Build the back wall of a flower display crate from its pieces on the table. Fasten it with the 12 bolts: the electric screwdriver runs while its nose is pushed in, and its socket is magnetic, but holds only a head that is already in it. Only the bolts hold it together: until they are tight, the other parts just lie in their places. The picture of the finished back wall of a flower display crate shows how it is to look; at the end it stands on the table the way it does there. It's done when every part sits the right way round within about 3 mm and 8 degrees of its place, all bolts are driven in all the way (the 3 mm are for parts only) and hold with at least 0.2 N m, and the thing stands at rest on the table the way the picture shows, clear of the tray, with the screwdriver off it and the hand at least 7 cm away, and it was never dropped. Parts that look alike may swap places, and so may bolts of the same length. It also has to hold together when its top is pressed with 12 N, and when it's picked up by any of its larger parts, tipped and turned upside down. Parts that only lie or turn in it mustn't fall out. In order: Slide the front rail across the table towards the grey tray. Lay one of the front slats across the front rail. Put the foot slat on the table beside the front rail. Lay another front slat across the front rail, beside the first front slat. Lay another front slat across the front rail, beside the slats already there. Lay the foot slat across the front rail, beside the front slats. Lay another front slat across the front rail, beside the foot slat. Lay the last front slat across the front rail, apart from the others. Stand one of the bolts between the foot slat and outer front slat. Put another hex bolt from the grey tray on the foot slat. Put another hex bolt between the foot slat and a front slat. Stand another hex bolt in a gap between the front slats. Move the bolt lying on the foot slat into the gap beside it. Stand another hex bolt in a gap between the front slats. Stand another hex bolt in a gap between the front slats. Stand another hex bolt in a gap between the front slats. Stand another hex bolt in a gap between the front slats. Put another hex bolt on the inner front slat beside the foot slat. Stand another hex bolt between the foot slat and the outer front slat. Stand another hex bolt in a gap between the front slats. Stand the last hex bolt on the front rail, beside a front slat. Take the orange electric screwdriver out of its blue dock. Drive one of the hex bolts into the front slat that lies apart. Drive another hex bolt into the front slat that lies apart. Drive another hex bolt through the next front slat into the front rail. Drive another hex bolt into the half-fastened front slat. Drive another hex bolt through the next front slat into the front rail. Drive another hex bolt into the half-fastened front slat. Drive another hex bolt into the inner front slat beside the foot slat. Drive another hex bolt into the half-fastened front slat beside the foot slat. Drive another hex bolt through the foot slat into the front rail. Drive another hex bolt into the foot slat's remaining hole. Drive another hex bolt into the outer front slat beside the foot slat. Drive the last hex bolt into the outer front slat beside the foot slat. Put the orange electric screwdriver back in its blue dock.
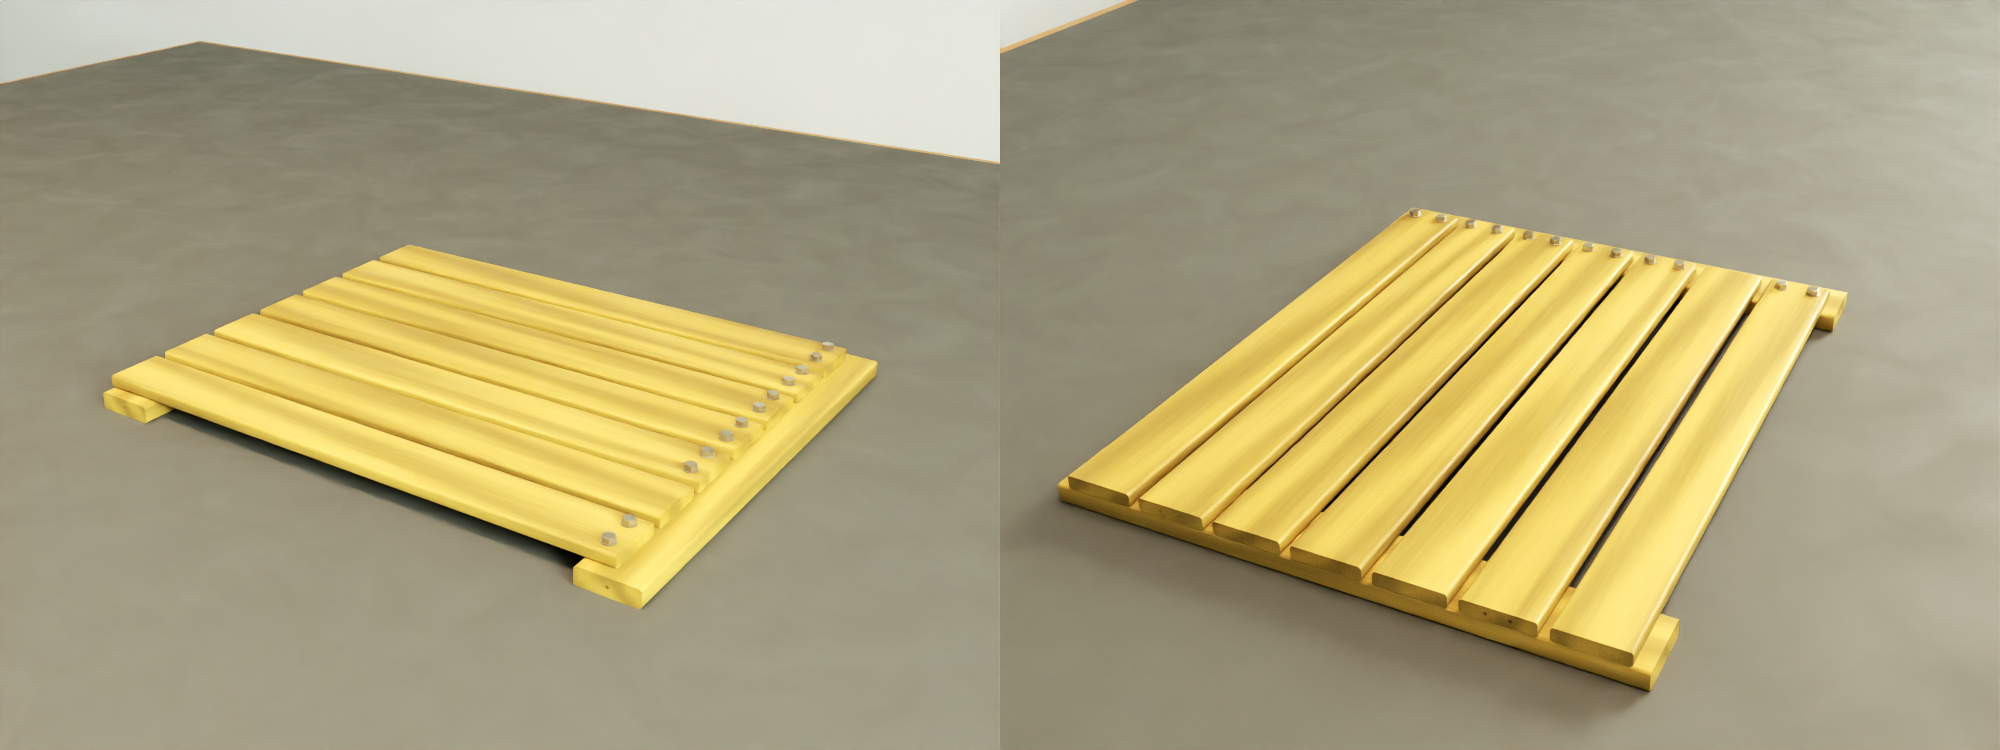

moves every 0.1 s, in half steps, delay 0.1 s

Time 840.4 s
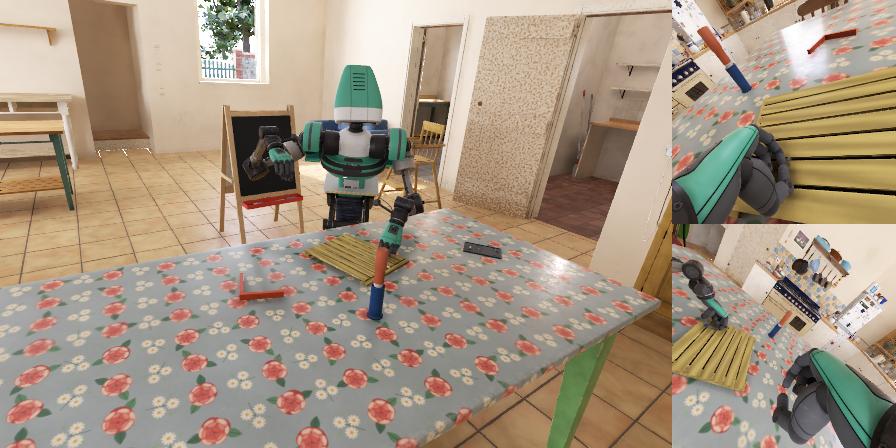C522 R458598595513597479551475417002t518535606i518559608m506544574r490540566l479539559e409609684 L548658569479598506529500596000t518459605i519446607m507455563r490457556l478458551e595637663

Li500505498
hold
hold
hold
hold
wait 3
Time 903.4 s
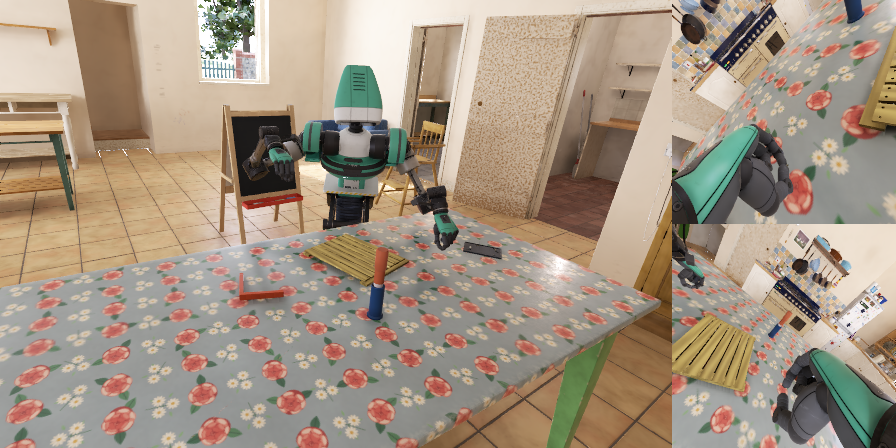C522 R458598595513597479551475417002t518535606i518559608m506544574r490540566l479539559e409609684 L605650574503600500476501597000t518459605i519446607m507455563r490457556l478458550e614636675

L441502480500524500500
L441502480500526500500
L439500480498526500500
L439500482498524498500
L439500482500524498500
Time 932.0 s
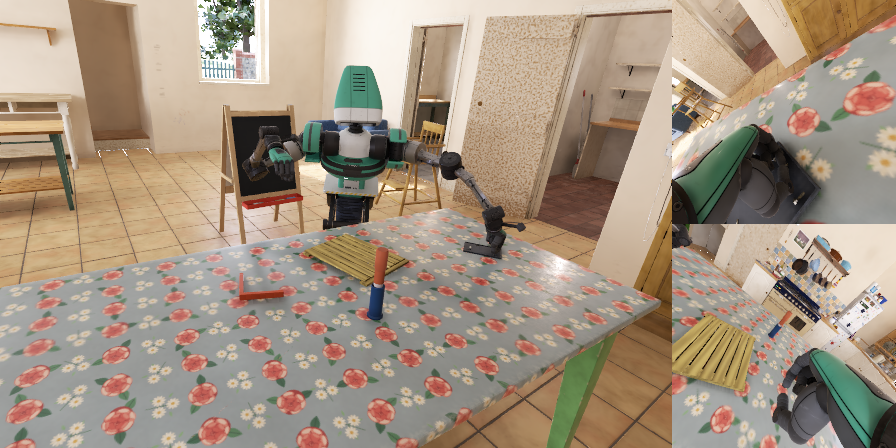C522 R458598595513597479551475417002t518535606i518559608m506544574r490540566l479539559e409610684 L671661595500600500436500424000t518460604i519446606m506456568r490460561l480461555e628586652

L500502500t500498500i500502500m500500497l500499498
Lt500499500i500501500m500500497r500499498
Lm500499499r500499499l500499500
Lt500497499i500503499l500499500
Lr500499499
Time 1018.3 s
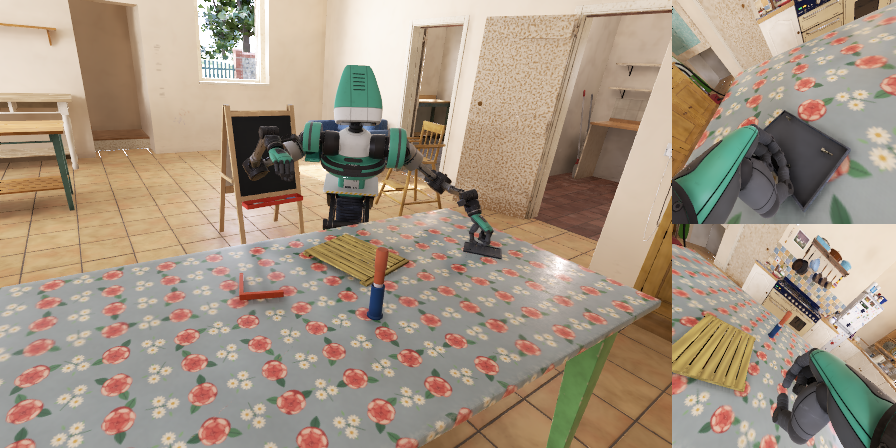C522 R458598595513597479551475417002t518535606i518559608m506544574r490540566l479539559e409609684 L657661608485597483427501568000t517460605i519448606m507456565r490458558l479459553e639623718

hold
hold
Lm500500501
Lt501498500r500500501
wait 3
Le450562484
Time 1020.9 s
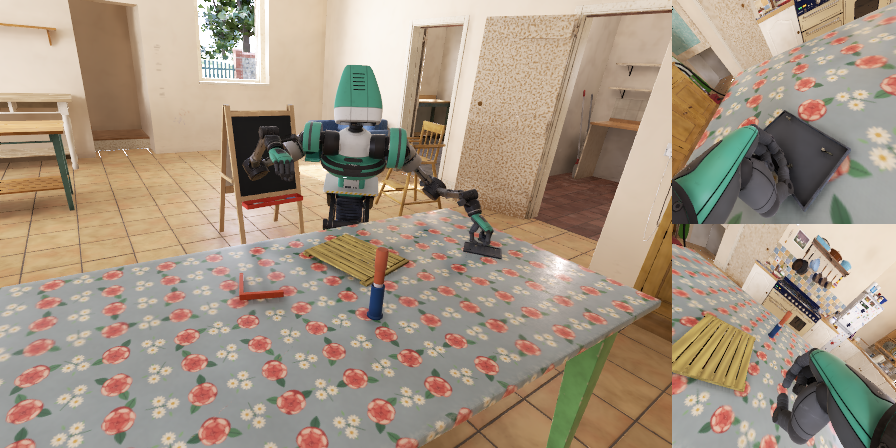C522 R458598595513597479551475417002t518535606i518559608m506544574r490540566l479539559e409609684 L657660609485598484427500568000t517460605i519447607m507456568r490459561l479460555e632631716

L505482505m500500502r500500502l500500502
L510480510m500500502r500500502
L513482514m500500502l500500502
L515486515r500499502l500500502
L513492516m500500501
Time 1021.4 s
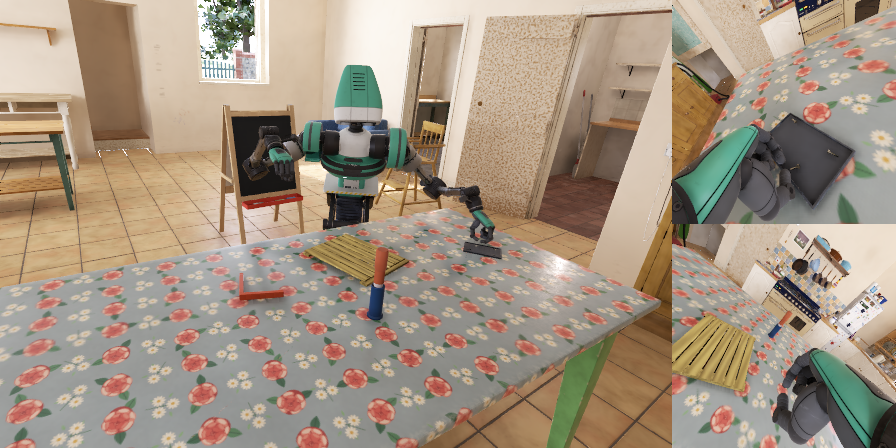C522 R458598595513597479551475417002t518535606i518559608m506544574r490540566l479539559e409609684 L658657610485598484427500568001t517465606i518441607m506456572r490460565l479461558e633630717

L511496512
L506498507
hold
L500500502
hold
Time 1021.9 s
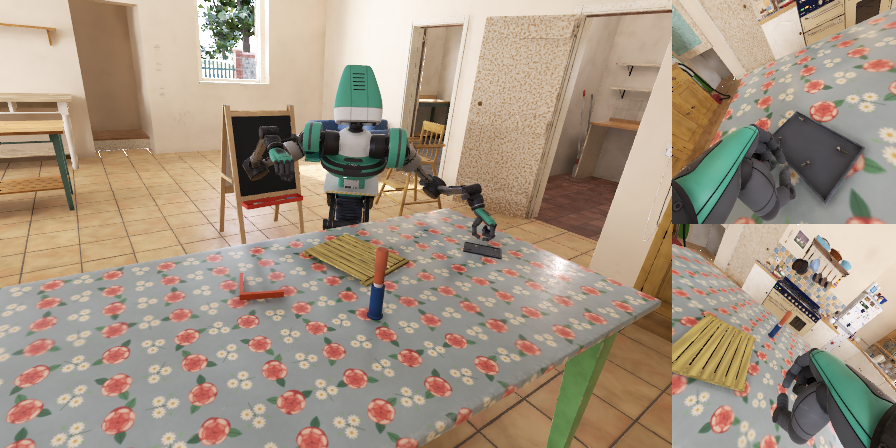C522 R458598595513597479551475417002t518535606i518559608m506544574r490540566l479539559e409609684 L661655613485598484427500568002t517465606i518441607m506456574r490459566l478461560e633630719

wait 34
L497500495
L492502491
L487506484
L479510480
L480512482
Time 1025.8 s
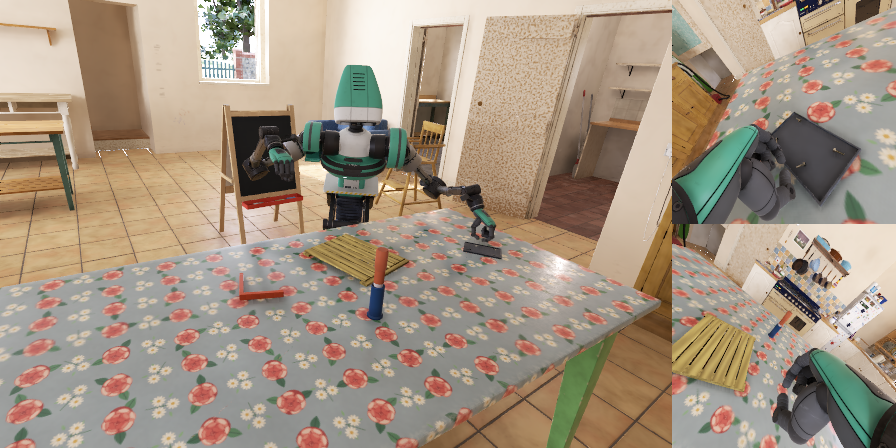C522 R458598595513597479551475417002t518535606i518559608m506544574r490540566l479539559e409609684 L659656611485598484427500568002t517465606i518441607m506456574r490459566l478461560e633630717

L485512487
L492514493
L498514498
L500510500
L500508500
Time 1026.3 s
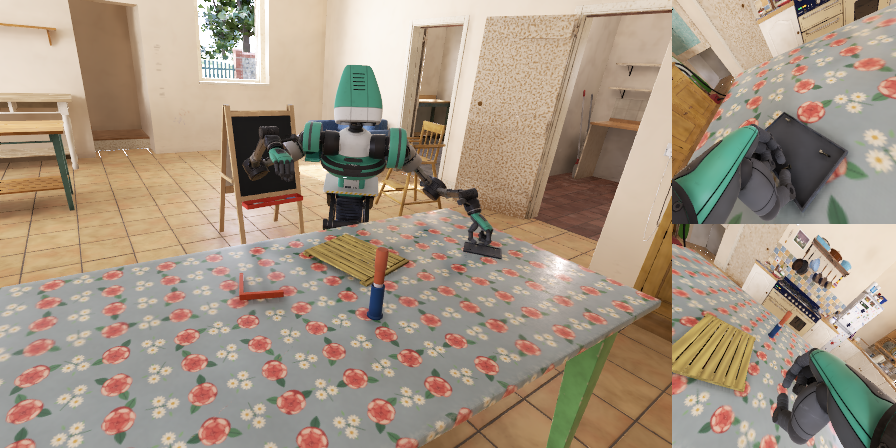C522 R458598595513597479551475417002t518535606i518559608m506544574r490540566l479539559e409609684 L656659608485598484427500568002t517465606i518441607m506456574r490459566l478461560e632631715

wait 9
L500500500
L500502500
hold
hold
L500502500t500498500i500501500
Lr500500499l500500499
Lt500496498i500504498m500500498r500500497l501500498
Lt500495497i501505497m500500497l501500497
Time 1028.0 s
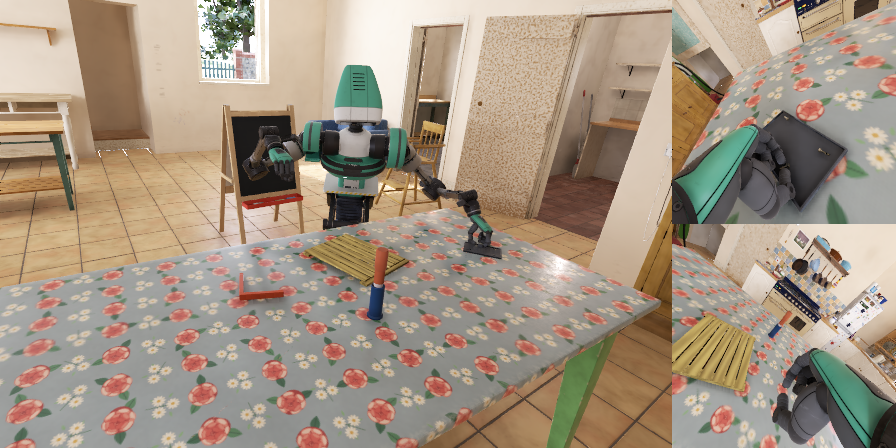C522 R458598595513597479550475417002t518535606i518559608m506544574r490540566l479539559e409609684 L656661608485598484427500568000t518464606i518442607m506456574r490459566l478461559e632631715

Li501505498m500500497r500500497
Lt500497499m500500497r500500497l501500497
Lt500499501i500501501m500500497r500500497
Li500500501m500500497r500500497l500500498
L500502500i500500501m500500497l500499498
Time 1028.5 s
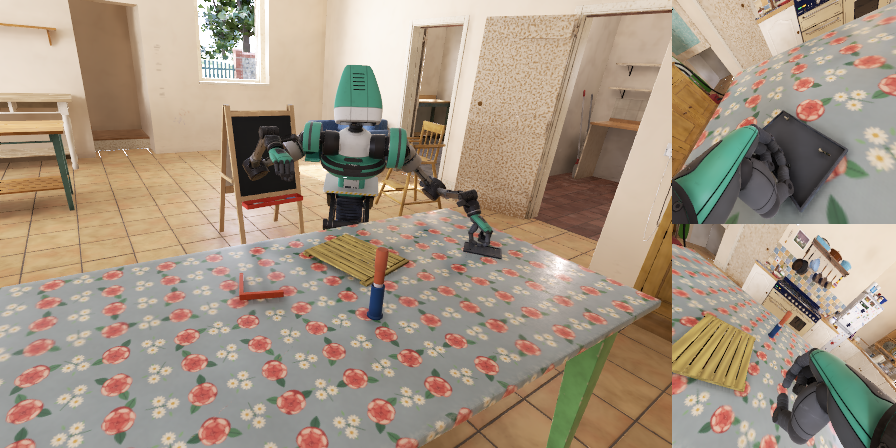C522 R458598595513597479551475417002t518535606i518559608m506544574r490540566l479539559e409609684 L656661608485598484427500568000t518460604i519446605m506456569r490460561l480461555e632631716

Lt500498499i500501500r500499498
Lt500497499i500502500m500500498l500499499
Lt500496499i500503500r499499498l500499499
Lm500499498l500499499
Lt501495498m500499498r500499498l500499498
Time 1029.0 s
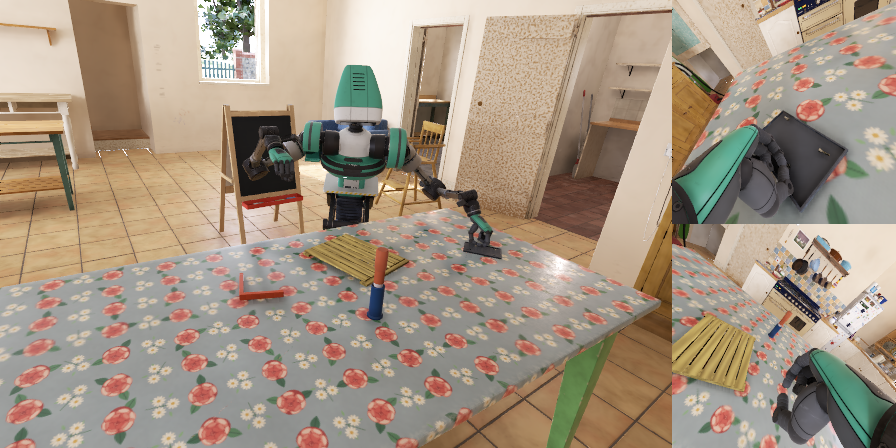C522 R458598595513597479551475417002t518535606i518559608m506544574r490540566l479539559e409609684 L656661608485598483427500568000t517460605i519448605m507456565r490459558l479459553e632631716

Li500503500r500499498
Lm500500499
Lm500500499r500499499l500500499
Lt501495498e460540484
hold
L498504500500500502500
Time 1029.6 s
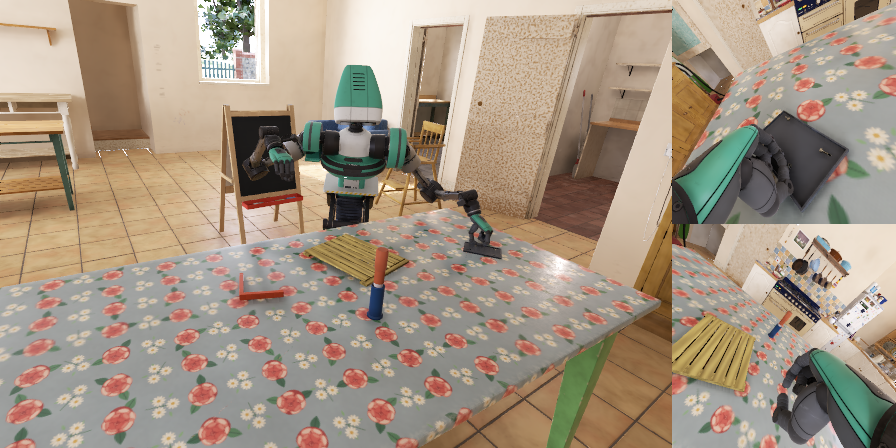C522 R458598595513597479550475417002t518535606i518559608m506544574r490540566l479539559e409609684 L656661608485597483427500568000t518460605i519448606m507455563r490457556l478459551e629634714

Lt500497499i500501500m500500501r500500501l500500501
L500504500m500501502r500501502l501500502
Lm500501503l501501502
Lr500501502l501501502
Lm500500502
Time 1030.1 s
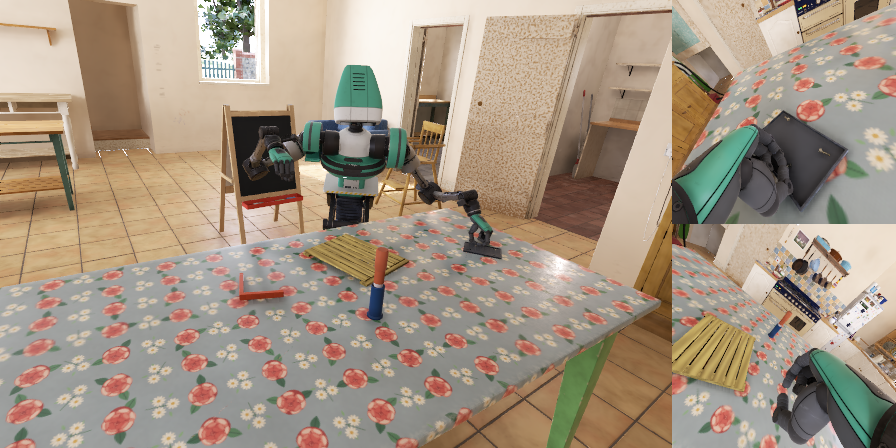C522 R458598595513597479550475417002t518535606i518559608m506544574r490540566l479539559e409609684 L656660608485597483427500568000t517459605i519448606m507456565r490458558l479459552e627636713

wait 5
Lt501498499i500501500m500500501r500500501l500500501
L500502500t501501500i500498501m500500502r500500502l500500502
L500498500t500504501i499495502m500499504r499500504l500500503
L500490500t500506501i499494502m500500504l500500503
L500482502i499494502m500499504r500500503l500500503
L506478507r500500502
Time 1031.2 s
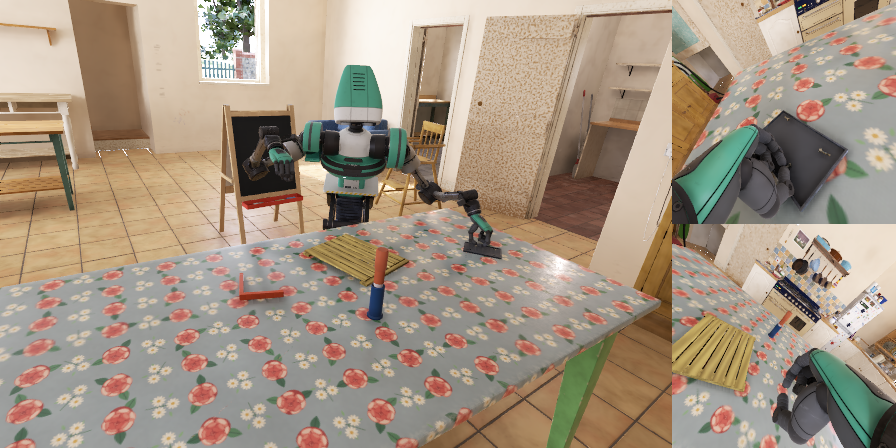C522 R458598595513597479551475417002t518535606i518559608m506544574r490540566l479539559e409609684 L656660608484597484427500568000t518463606i519443608m507456570r490459563l479460556e627636713

L511480512i500499500m499500502
L513484516r500501501l500501501
L513488516m500501501r500501501
L512494516m500501501
L509498512r500501501l501500501
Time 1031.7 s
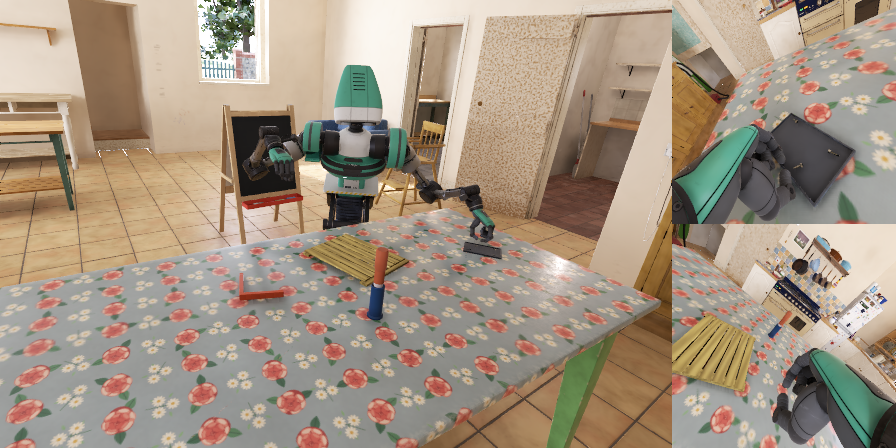C522 R458598595513597479551475417002t518535606i518559608m506544574r490540566l479539559e409609684 L659655611484597483427500568002t518466606i518441608m506456573r490459565l478461559e628635715

L505500505
hold
hold
hold
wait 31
L495500497500504500500
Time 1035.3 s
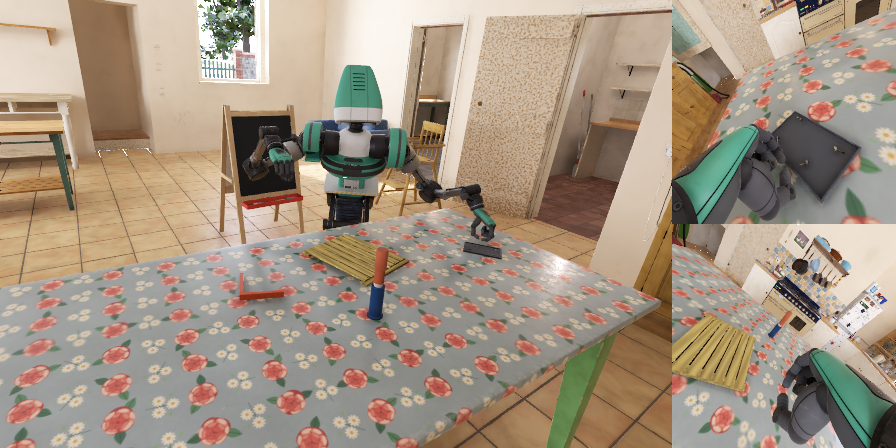C522 R458598595513597479551475417002t518535606i518559608m506544574r490540566l479539559e409609684 L660655613484597484427500568002t518466606i518441608m506457574r490460566l479461560e628635716

L490504490500510500500
L484508483500516500500
L481512479500520500500
L484516481498516500500
L490516490498508500500
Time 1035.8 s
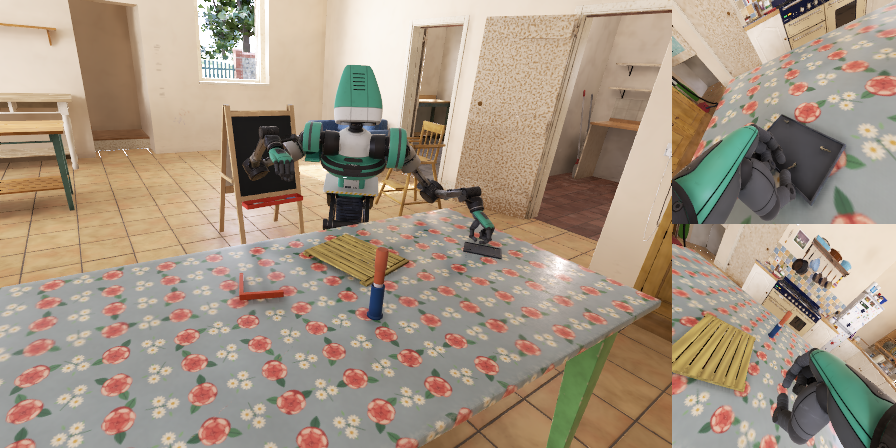C522 R458598595513597479551475417002t518535606i518559608m506544574r490540566l479539559e409609684 L656657609483597486436500577002t518466606i518441608m506457574r490460566l479461560e629635714

L495516497
L498512500
L500506500
L500502500
hold
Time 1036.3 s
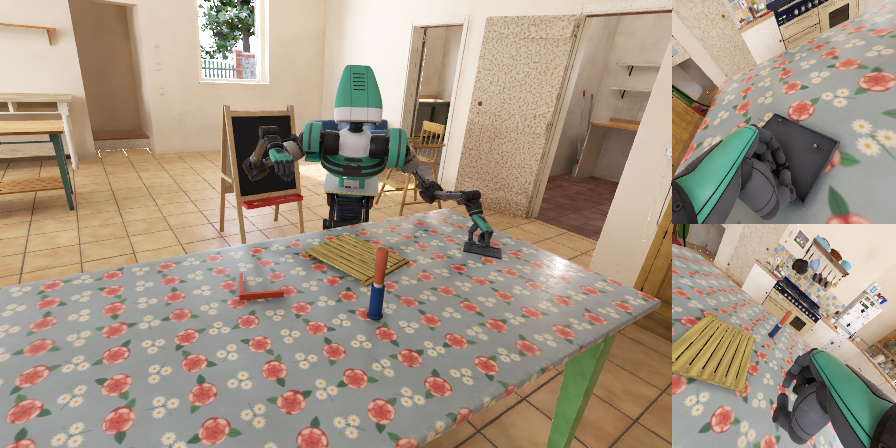C522 R458598595513597479551475417002t518535606i518559608m506544574r490540566l479539559e409609684 L655660608482597485437500578001t518465606i518441608m506457574r490460566l479461560e628635714

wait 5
Lt500499501
hold
Li500502500
L500502500t500499499i500502499
Lt500497498i501504498m500500498r500499498l500500498
Lt500495497i501506497m500500497r500500497l500500497
Lm500500497r500500497
Lt500496498m500500497r500500497l501500497
Li500502499m500500497r500500497
Li500503499m500500497r500500497l501500498
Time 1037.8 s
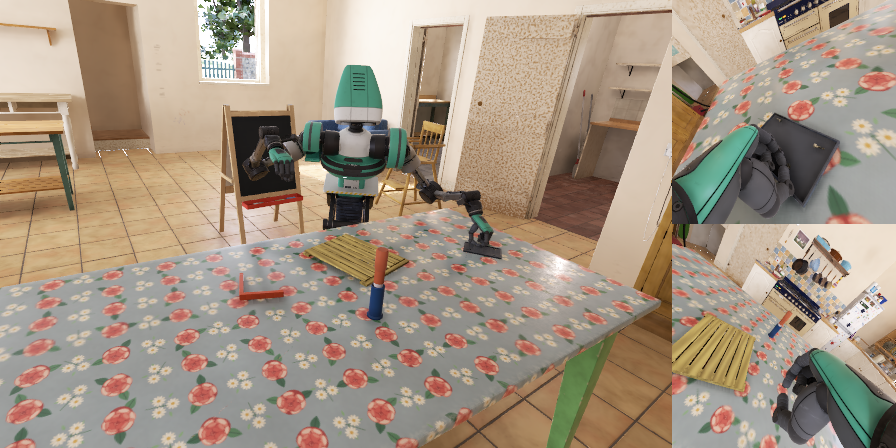C522 R458598595513597479551475417002t518535606i518559608m506544574r490540566l479539559e409609684 L655661608482597485437500578000t518461605i519446606m506457571r490460563l479461557e628635714

L500502500t500496498m500500497r500500497l500500498
Lt500497499i500503500m500500497l500500498
Lm500500497r500499497l500500498
Lm500500497l500499498
Lt500498500i500500501m500499499l500499499
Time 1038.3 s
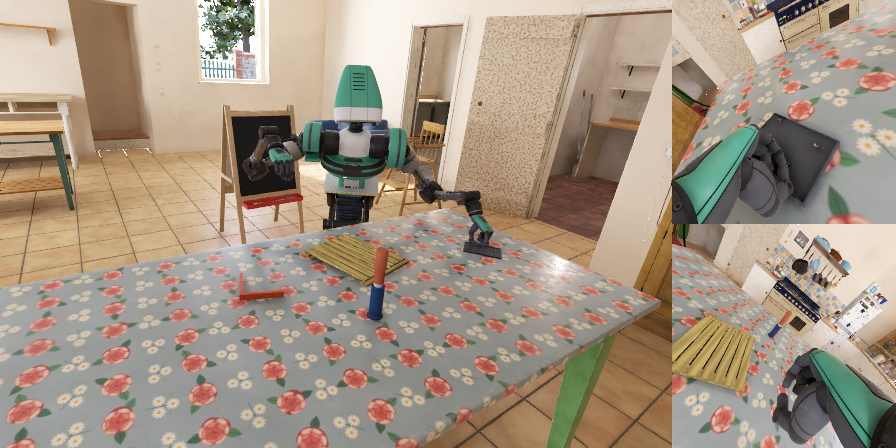C522 R458598595513597479551475417002t518535606i518559608m506544574r490540566l479539559e409609684 L655661608482597485437500578000t518460604i519448605m506456565r490460559l479460553e628635714

Lm500499501r500498500l500499500
Lr500499501l500500501
Lm500500502r500499502
Lt500497499i500502500
Lm501500500r499500500
Lt501496498i501503499m500500499r499500498l500499499
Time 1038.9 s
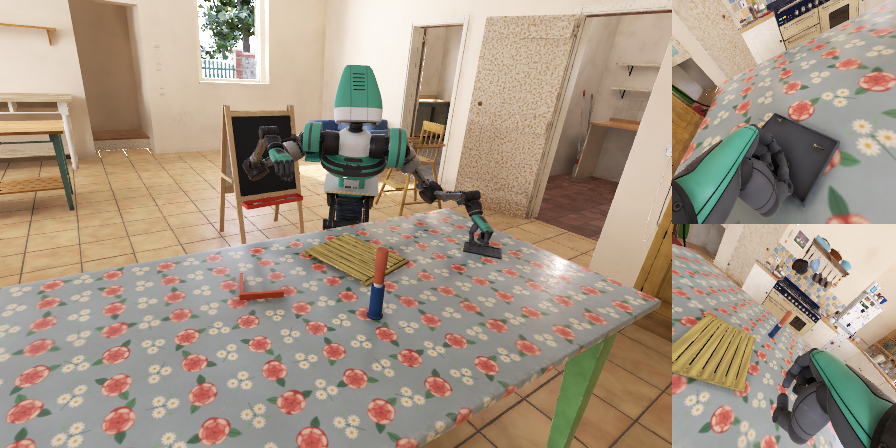C522 R458598595513597479551475417002t518535606i518559608m506544574r490540566l479539559e409609684 L655661608482597485437500578000t517459605i519448606m506456566r490458559l478460553e628635714

Lt501495498m500499498r500499498e484516491
Lm500499498r500499498l500499499
Lt500497499i499502500
Lt500498499i499501500m500501501r500500501
Ll501501501
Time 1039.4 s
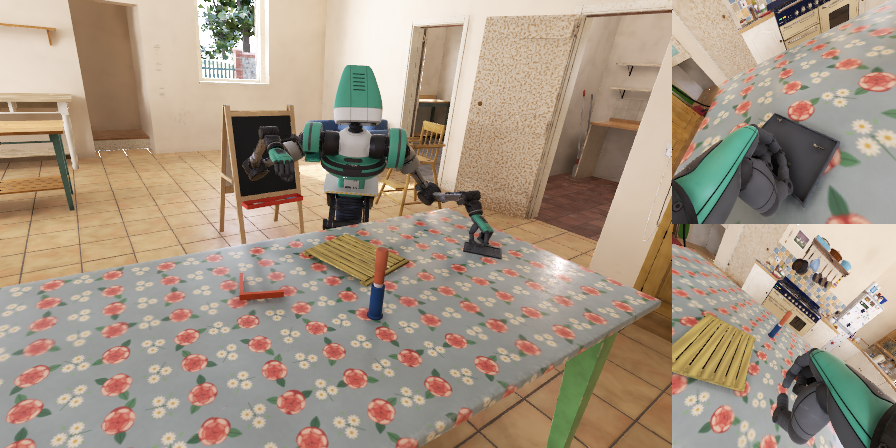C522 R458598595513597479551475417002t518535606i518559608m506544574r490540566l479539559e409609684 L655661608482597485437501578000t517459605i519448606m507455564r490457557l478458552e626637713

Li500502500m500501502r500501502l501501502
Lm500500502
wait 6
Li500501500
L500502500t501499499i500500501m500500502r500500501l500500501
L500500500t500502500i499497501r500502503l500501503
L500496500t500505501i499494502r500502504
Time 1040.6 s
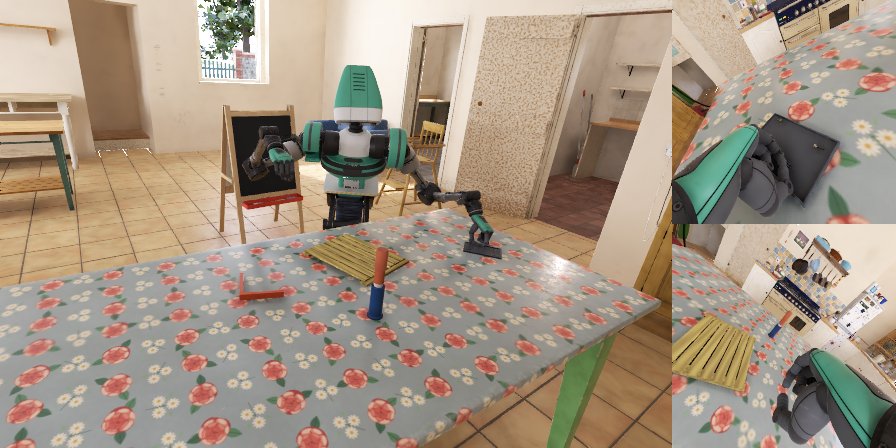C522 R458598595513597479551475417002t518535606i518559608m506544574r490540566l479539559e409609684 L655661608482597485437501578000t517459605i519448606m507456567r490458559l479459554e626637713

L500490500t500505501i499493501m500500502r500502504l500500503
L505484503i499494501r500500502l500500503
L510478508i500498500m499500502r500500502l500500502
L515480511502500498500m499500502r500499502l501501502
L517486513m500500502
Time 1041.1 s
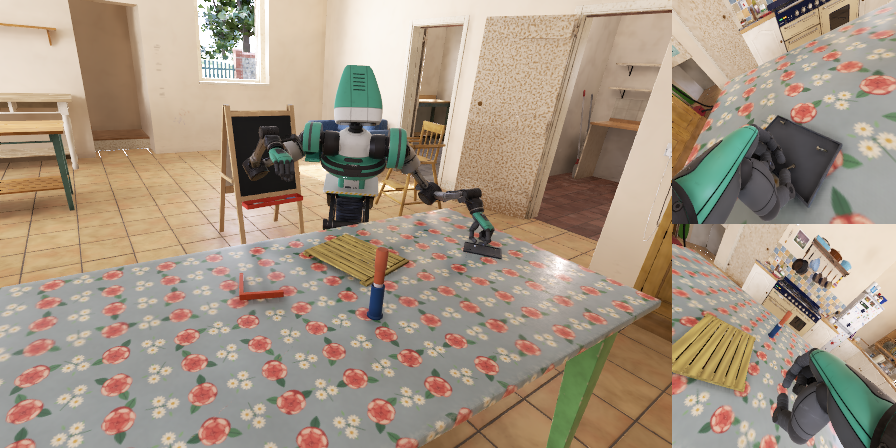C522 R458598595513597479551475417002t518535606i518559608m506544574r490540566l479539559e409609684 L656658608482597485437500578001t518465606i518441608m507456570r490460564l478460558e627637713

L515492513m500500502
L513496512m500500502
L508498509m500500502
Lm500500502
hold
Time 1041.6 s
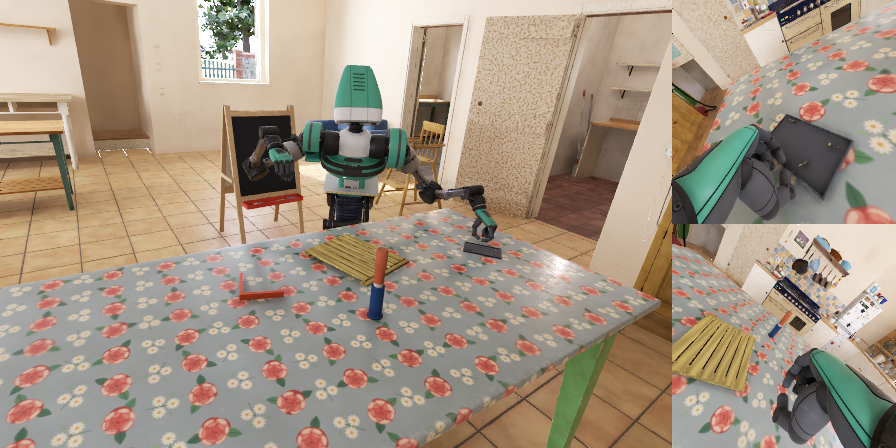C522 R458598595513597479551475417002t518535606i518559608m506544574r490540566l479539559e409609684 L660655612483598486437500578002t518465606i518441608m506456573r490460566l479461560e628636714

hold
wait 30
L497498496500498500500
L490500492500496500500
L481504486500492500500
L476510483500488500500
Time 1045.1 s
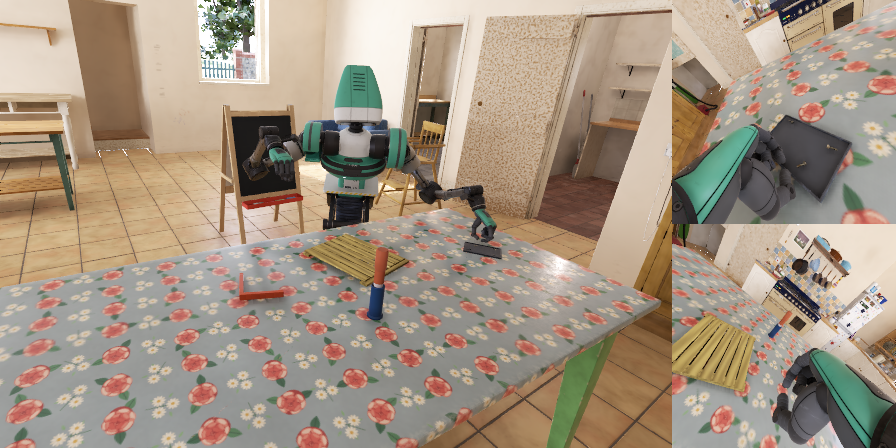C522 R458598595513597479551475417002t518535606i518559608m506544574r490540566l479539559e409609684 L659656611483598486436500577002t518465606i518441608m506456574r490460566l479461560e628636714

L480514484500490500500
L490518492500494500500
L496516499
L498512500
L500506500
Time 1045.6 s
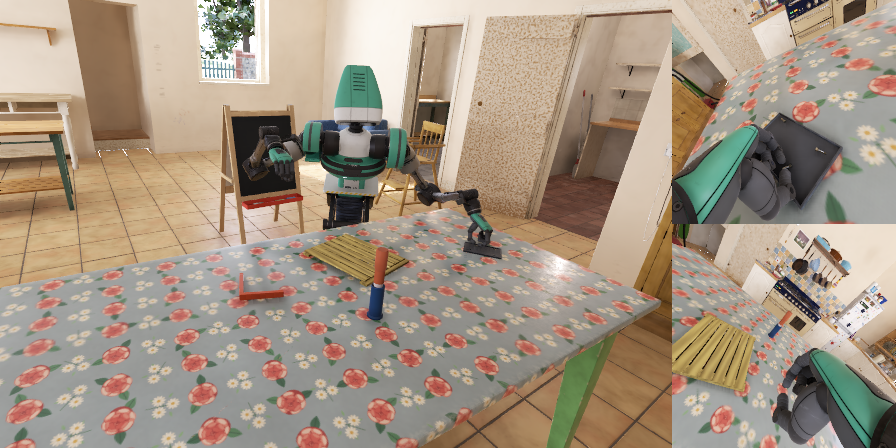C522 R458598595513597479551475417002t518535606i518559608m506544574r490540566l479539559e409609684 L655660608484598485431500572002t518465606i518441608m506456574r490460566l479461560e626638712

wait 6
L500500500
hold
hold
L500502500
hold
hold
L498502500
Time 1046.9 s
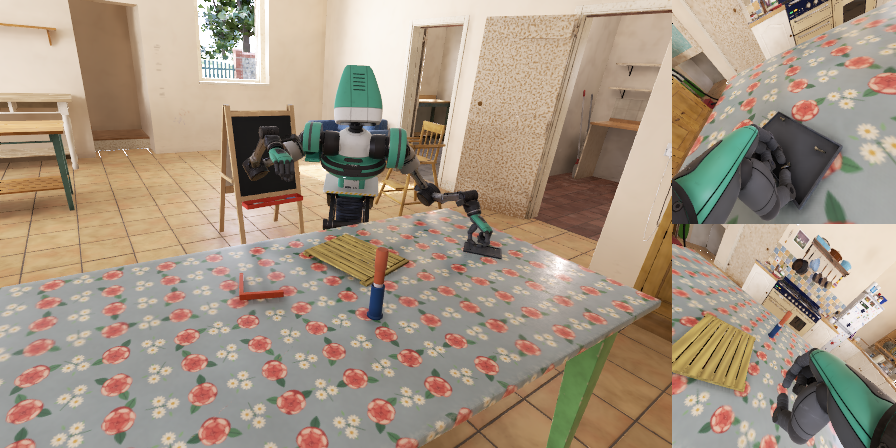C522 R458598595513597479551475417002t518535606i518559608m506544574r490540566l479539559e409609684 L655661608484598484431500572002t518465606i518441608m506456574r490460566l479461560e626638712

hold
Lt500498499i500503499m500500499r500500499l500500499
L500502500t501496498i501505498m500500497r500500497l500500497
Lt501494498i501506498
Lm500500497r500500497l501500497
Lt500496499i500503499m500500497r500500497l501499497
Lm500500497
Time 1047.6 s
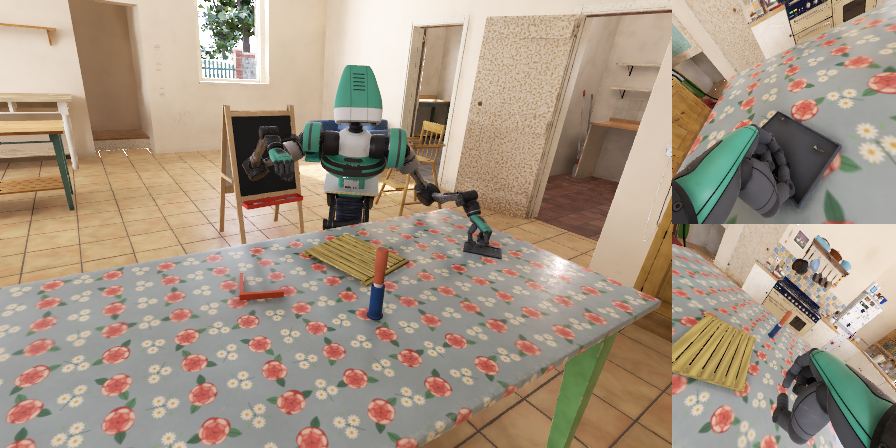C522 R458598595513597479551475417002t518535606i518559608m506544574r490540566l479539559e409609684 L655661608484598485431500572000t518461604i519446606m506456571r490460563l479461557e625638712

Li500502499m500500497r500500497l500500498
L500502500m500500497r500499497l500500498
Lt499498500i500501500m500500497l500500498
Lt499499500m500500497r500499498l500499499
Lt499500501i500500501m500499499r500499499
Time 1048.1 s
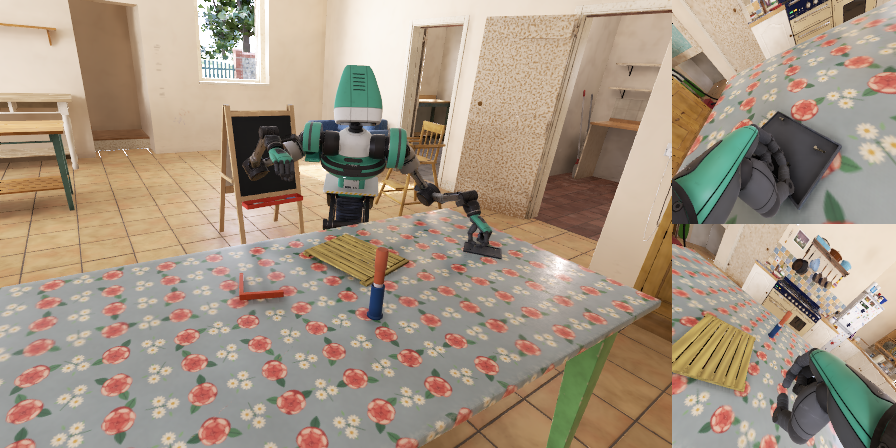C522 R458598595513597479551475417002t518535606i518559608m506544574r490540566l479539559e409609684 L655661608484598485431500572000t518460604i519446606m506456566r490459558l479460553e625638712

Lt500499499i500502499r500499500
Lt500496498i501504498l500499500
Lm500500499r499499499l500499499
Li501504498m500500498
Lr500499498
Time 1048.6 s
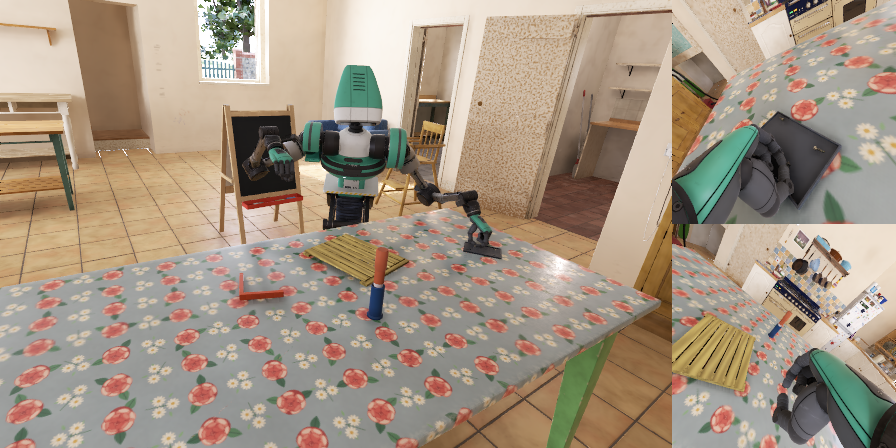C522 R458598595513597479550475417002t518535606i518559608m506544574r490540566l479539559e409609684 L655661608484598485431500572000t518460605i519446606m506455565r490458558l479459552e625638712

hold
Ll500500499
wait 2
Le470522484
hold
L500500500
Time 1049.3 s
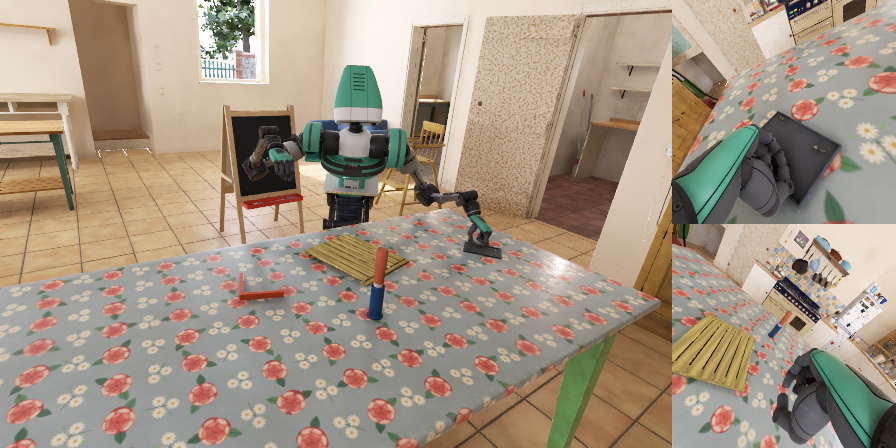C522 R458598595513597479551475417002t518535606i518559608m506544574r490540566l479539559e409609684 L655661608484598485431500572000t518460605i519446607m507455563r490457556l478459551e623640711

hold
hold
hold
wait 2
L500498500
L500496500
